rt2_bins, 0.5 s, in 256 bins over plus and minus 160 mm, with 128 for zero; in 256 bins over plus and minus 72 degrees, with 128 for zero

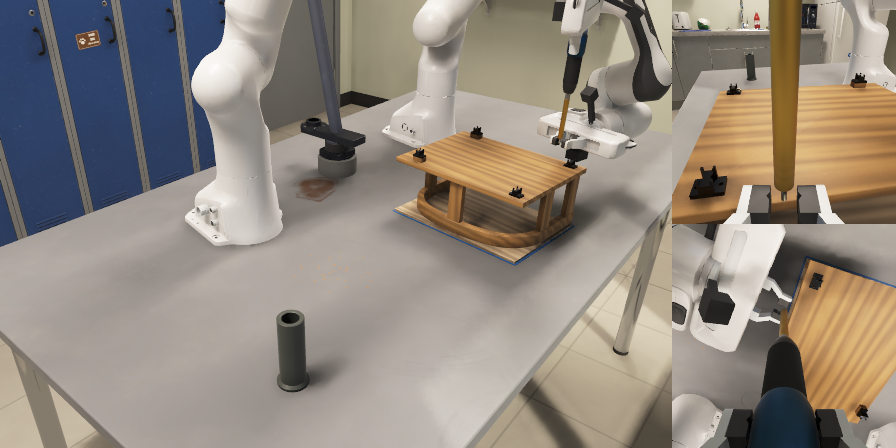R 508 138 366, 1 0 -100, 18 -98 0, 34. L 510 147 161, -27 -96 0, -96 27 0, 14. Camera 939 -1093 620, -58 67 -47, 76 65 0

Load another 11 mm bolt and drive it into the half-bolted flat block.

0 132 99 132 128 128 128 254 132 157 126 128 120 128 209
